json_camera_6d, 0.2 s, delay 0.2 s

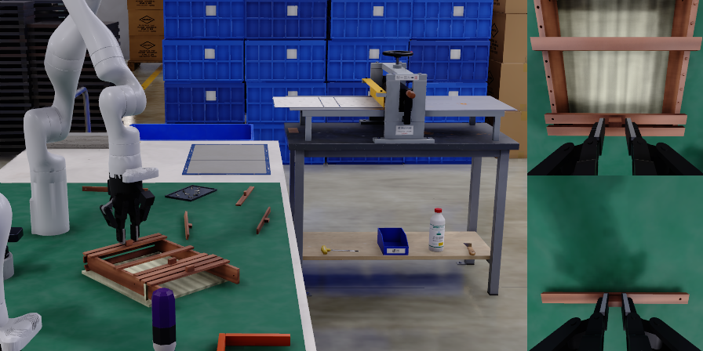R -393 358 1153, 0 97 25, -13 24 -96, 17. L -317 132 1882, 0 97 25, -73 17 -66, 28. Camera 669, 0 -97 -24
{"right": {"position": [-0.393, 0.358, 1.153], "rotation": [0.991, 0.037, -0.127, -0.133, 0.244, -0.961], "gripper": 0.017}, "left": {"position": [-0.317, 0.132, 1.882], "rotation": [0.686, 0.186, -0.704, -0.728, 0.170, -0.664], "gripper": 0.028}}

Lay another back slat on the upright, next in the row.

{"right": {"position": [-0.382, 0.303, 1.181], "rotation": [0.999, -0.009, 0.042, 0.043, 0.247, -0.968], "gripper": 0.011}, "left": {"position": [-0.300, 0.093, 1.921], "rotation": [0.787, 0.158, -0.596, -0.617, 0.197, -0.762], "gripper": 0.036}}
